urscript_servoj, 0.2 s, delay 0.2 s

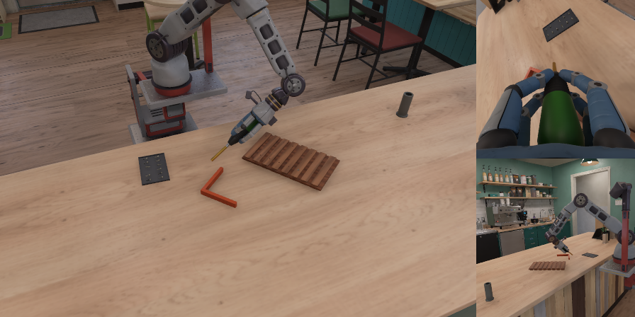R joints -32 43 100 -43 75 -90, 791 108 122, -1 -77 -63, -84 34 -41, 6, tips 20 -10 145, 18 13 146, -18 12 145, -18 -11 145. Torso joints 355. Base. Camera 1757 -284 928, -70 28 -66, 38 93 0
servoj([-0.5510, 0.7529, 1.7408, -0.7481, 1.3138, -1.5688])
rq_move(242)
set_thumb([0.020, -0.010, 0.145])
set_index([0.018, 0.013, 0.146])
set_middle([-0.018, 0.012, 0.145])
set_ring([-0.018, -0.011, 0.145])
set_torso([0.355])
set_base([0.000, 0.000, 0.0000])

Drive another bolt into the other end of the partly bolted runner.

servoj([-0.4997, 0.7725, 1.9450, -0.8878, 1.2887, -1.8030])
rq_move(255)
set_thumb([0.019, 0.003, 0.139])
set_index([0.018, -0.010, 0.134])
set_middle([-0.018, -0.006, 0.136])
set_ring([-0.018, 0.010, 0.135])
